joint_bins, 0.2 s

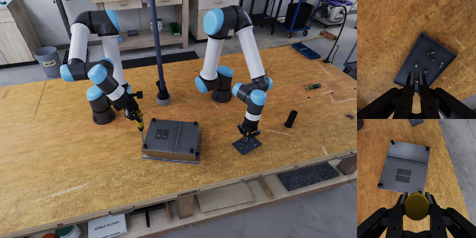R joints -3 -21 122 106 61 -81, 428 -193 284, 10 47 -88, 98 -20 1, 36. L joints -14 8 130 141 86 -56, 514 381 56, 6 -5 -100, 67 74 0, 7. Camera 1235 -185 999, -71 17 -69, 25 97 -2

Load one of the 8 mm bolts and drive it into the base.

128 128 128 128 128 128 78 131 131 126 127 132 132 13
